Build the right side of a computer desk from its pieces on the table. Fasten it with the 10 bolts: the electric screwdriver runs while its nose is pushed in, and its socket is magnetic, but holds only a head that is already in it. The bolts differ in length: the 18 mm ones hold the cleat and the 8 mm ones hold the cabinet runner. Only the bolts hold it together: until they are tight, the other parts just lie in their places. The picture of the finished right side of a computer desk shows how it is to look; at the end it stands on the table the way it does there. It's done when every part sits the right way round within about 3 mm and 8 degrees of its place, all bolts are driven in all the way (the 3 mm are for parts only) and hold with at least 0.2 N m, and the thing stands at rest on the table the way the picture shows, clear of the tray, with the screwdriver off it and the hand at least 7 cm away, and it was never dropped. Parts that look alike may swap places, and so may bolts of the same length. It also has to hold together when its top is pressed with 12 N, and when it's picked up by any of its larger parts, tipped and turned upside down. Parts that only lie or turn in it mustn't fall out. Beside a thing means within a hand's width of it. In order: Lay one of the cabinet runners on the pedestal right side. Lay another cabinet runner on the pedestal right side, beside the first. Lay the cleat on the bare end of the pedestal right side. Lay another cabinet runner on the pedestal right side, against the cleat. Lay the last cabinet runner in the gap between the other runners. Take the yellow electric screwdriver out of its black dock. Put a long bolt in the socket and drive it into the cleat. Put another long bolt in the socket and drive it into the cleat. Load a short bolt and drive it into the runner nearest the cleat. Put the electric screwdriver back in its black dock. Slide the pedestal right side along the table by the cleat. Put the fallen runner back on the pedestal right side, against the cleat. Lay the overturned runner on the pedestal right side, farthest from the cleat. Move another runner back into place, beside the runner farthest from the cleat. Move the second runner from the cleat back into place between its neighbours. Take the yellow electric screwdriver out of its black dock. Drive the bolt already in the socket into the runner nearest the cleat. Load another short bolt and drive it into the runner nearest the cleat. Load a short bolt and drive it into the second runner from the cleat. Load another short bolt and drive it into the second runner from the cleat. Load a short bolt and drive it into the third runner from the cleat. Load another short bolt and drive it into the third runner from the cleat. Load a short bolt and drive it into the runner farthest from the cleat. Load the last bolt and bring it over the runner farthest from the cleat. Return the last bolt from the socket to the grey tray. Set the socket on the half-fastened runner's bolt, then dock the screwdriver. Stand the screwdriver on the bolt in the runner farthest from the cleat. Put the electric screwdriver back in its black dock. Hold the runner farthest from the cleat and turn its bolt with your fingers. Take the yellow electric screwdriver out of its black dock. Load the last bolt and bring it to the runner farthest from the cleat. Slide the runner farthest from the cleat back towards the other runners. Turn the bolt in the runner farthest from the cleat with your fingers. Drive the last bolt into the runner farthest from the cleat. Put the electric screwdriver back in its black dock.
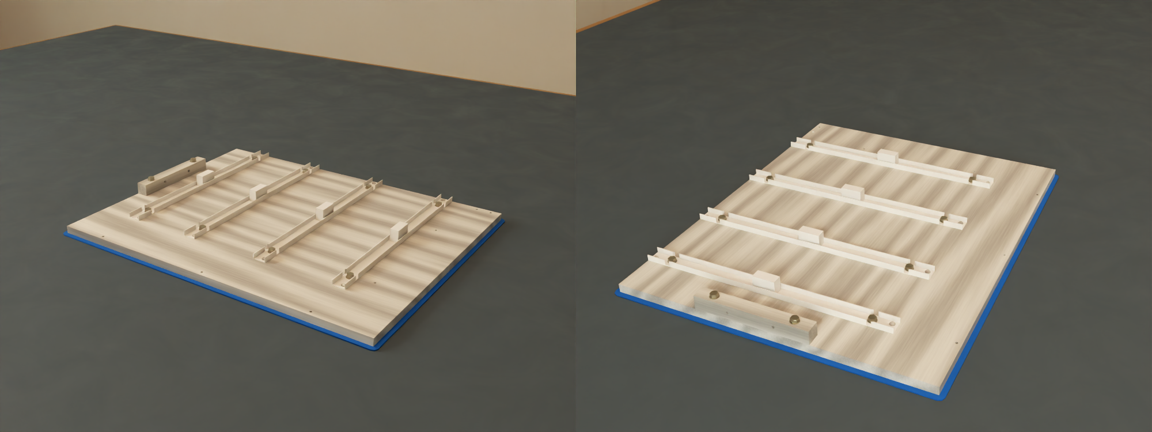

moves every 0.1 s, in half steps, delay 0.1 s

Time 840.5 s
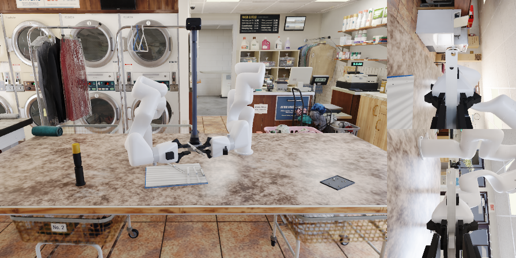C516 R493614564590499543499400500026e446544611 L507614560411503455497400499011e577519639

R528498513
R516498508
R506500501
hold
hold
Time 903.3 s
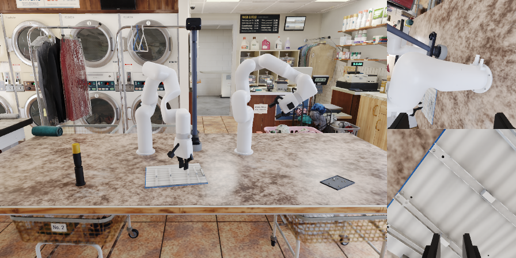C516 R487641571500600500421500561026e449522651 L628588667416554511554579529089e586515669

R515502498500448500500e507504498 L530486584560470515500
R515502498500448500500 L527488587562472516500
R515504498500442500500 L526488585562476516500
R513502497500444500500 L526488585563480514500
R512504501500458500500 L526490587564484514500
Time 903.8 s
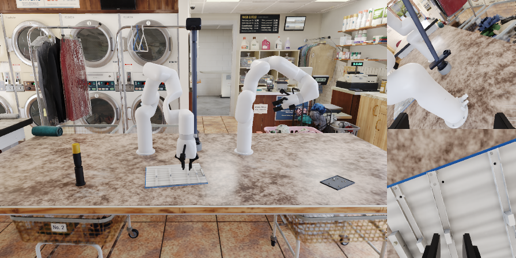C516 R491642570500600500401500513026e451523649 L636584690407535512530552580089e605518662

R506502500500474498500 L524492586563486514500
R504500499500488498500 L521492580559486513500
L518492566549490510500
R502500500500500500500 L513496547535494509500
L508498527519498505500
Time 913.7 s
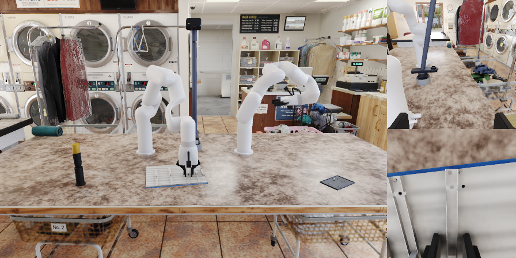C516 R493651570500600500400500496023e456527645 L642581713402516513513500599089e626528659

hold
hold
hold
hold
hold
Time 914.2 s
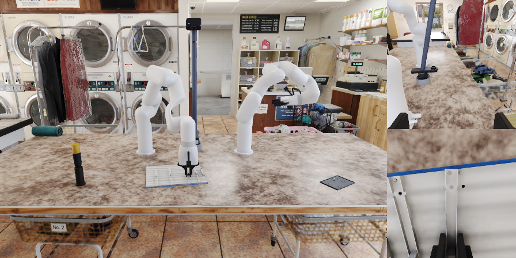C516 R493651570500600500400500496011e456527645 L642581713402516513513500599089e626528659

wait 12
R500494500
R500480500
R496468499500496500500
R488464499500492500500
R480468499500488500500
R478478498500486500500
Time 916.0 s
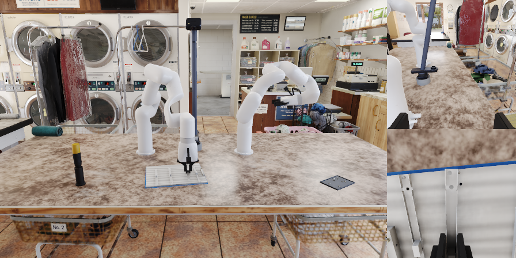C516 R492645570500600500400500493011e452525647 L642581713402516513513500599089e626528659

R482492499501488502500
R488498499
hold
hold
hold
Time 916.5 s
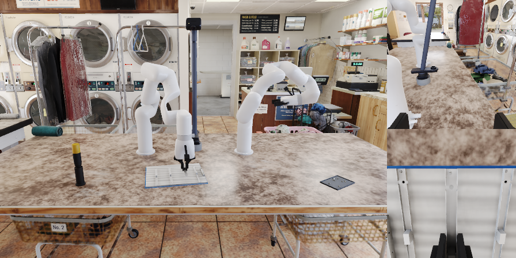C516 R488642569500600500401500485011e448523647 L642581713402516513513500599089e626528659

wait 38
R500502500
R500514500
R500530500e524512496
R500536500
R502532499500500498500
R499522498
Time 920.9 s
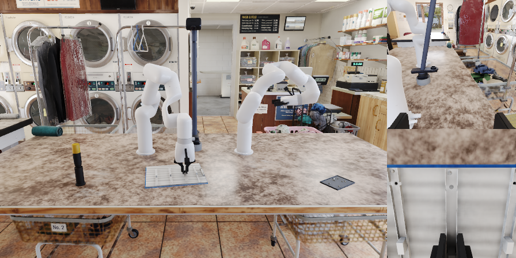C516 R488648569499600501401499485011e452525646 L642581713402516513513500599089e626528659

R500514500
R500508500
R500508502
R500508500
hold
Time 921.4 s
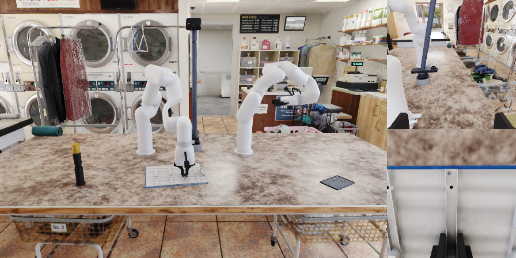C516 R488651569500600501401500485011e454526645 L642581713402516513513500599089e626528659

hold
hold
hold
hold
hold
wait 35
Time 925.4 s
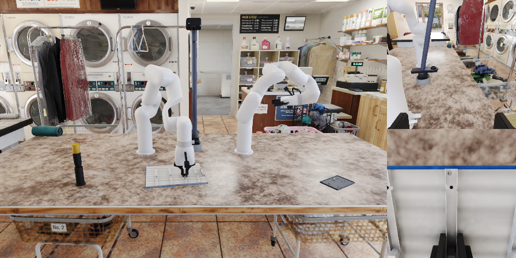C516 R488651569500600501401500485011e454526645 L642581713402516513513500599089e626528659

hold
hold
hold
hold
R500504502
R500502502500500500514
R500502502500500500511
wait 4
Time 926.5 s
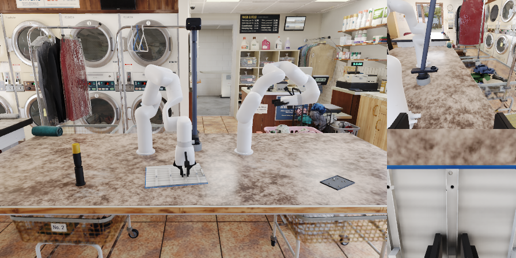C516 R488651569500600500401500485022e454526645 L642581713402516513513500599089e626528659

hold
hold
hold
hold
hold
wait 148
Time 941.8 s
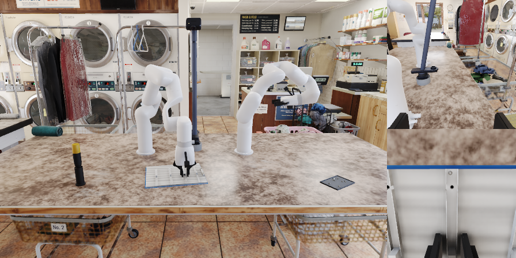C516 R488651569500600500401500485022e454526645 L642581713402516513513500599089e626528659

hold
hold
hold
hold
hold
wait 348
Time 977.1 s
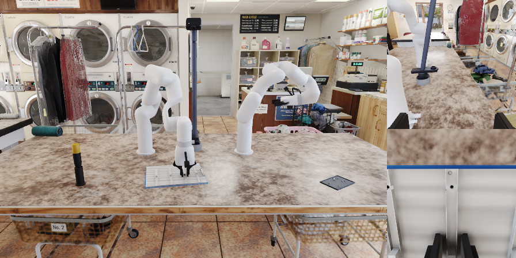C516 R488651569500600500401500485022e454526645 L642581713402516513513500599089e626528659

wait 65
R500494500 L502502492500500500460
R498476500 L506506475496500499460
R495450497500500500519 L512514452492500498460
R481430495 L518520428491502496500
R464422495500500500538 L522524413487502495460
R444426492 L522528406485500492460
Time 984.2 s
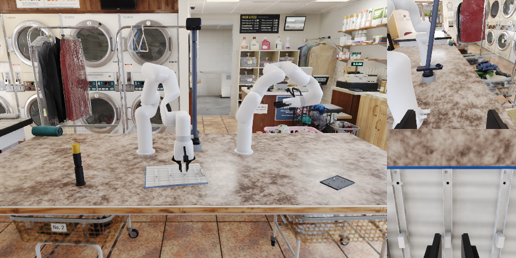C516 R485639569500600500401500485031e443520648 L645585700403518514515506599068e626528655

R433428489 L523530403486500490460
R426430490502498500500 L523532403486502490460
R426432490 L522532406485502488464e497500487
R422434489 L522532404485502486500
R418438490 L523530407485500484500
